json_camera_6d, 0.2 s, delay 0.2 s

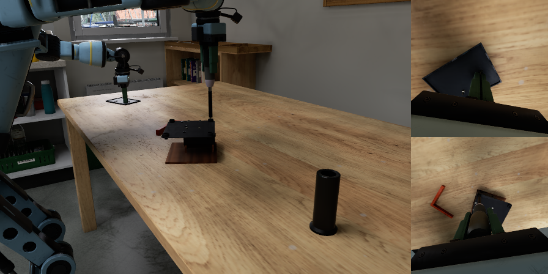R 11 -196 986, 3 95 32, 49 26 -83, 35. L -382 -176 1659, 2 95 31, 15 30 -94, 2. Base. Camera 356, -2 -95 -31
{"right": {"position": [0.011, -0.196, 0.986], "rotation": [0.870, -0.182, 0.459, 0.492, 0.264, -0.829], "gripper": 0.035}, "left": {"position": [-0.382, -0.176, 1.659], "rotation": [0.988, -0.068, 0.138, 0.152, 0.304, -0.940], "gripper": 0.002}, "base": [0.000, 0.000, 0.000]}

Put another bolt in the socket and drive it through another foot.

{"right": {"position": [0.012, -0.195, 0.987], "rotation": [0.870, -0.182, 0.459, 0.492, 0.264, -0.829], "gripper": 0.000}, "left": {"position": [-0.380, -0.189, 1.650], "rotation": [0.990, -0.066, 0.125, 0.139, 0.300, -0.944], "gripper": 0.000}, "base": [0.000, 0.000, 0.000]}
